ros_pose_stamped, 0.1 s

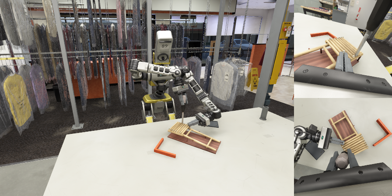R 494 14 222, 35 17 -92, 42 -91 0, 28. L 536 44 74, 0 -96 -26, -100 0 -1, 2. Base. Camera 1436 -471 630, -92 22 -34, 24 97 -2
right_pose: {position: {x: 0.4937, y: 0.0142, z: 0.2219}, orientation: {x: -0.956, y: -0.213, z: -0.195, w: 0.046}}
right_gripper: {position: 0.0276}
left_pose: {position: {x: 0.5359, y: 0.0435, z: 0.0744}, orientation: {x: 0.559, y: -0.564, z: 0.430, w: 0.428}}
left_gripper: {position: 0.0020}
base: {forward: 0.0000, left: 0.0000, turn_left: 0.000}

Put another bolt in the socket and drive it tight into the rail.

right_pose: {position: {x: 0.4937, y: 0.0142, z: 0.2199}, orientation: {x: -0.957, y: -0.212, z: -0.194, w: 0.045}}
right_gripper: {position: 0.0003}
left_pose: {position: {x: 0.5359, y: 0.0434, z: 0.0687}, orientation: {x: 0.563, y: -0.567, z: 0.425, w: 0.425}}
left_gripper: {position: 0.0029}
